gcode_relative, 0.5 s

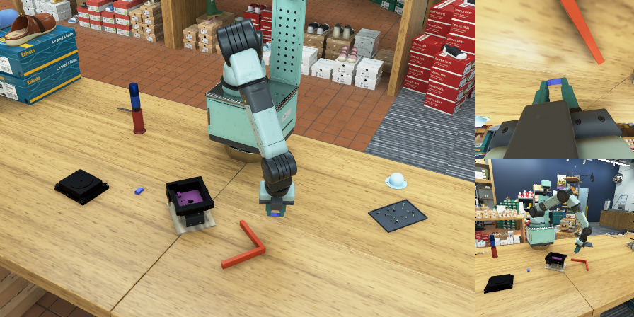R 333 251 56, -30 -14 -94, 42 -91 0, 27. Camera 1320 670 973, -72 -40 -57, -48 88 0

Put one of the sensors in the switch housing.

G91 G1 X-11.1 Y-25.2 Z2.6 A-6.1 B13.0 C14.0 S0.0
